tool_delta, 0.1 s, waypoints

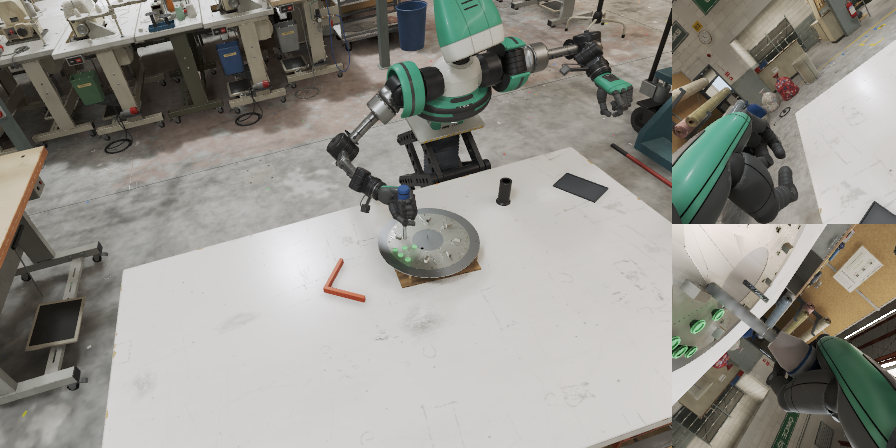R 99 891 996, 17 8 -98, 97 14 18, 0, tips 35 64 102, 20 37 69, 5 36 68, -9 32 64, -22 30 62. L 755 794 1279, 11 91 -41, -23 42 87, 2, tips 17 -34 106, 18 -60 108, 7 -43 74, -10 -40 66, -21 -39 59. Base. Camera 1064, -8 66 75, 99 13 0

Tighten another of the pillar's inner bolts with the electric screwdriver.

R506501500500500500500t499502499i500506487m499507489r499510491l500509487 L501500500499501502501t500500500i500500501m500500500r500499500l500500500 B499500500
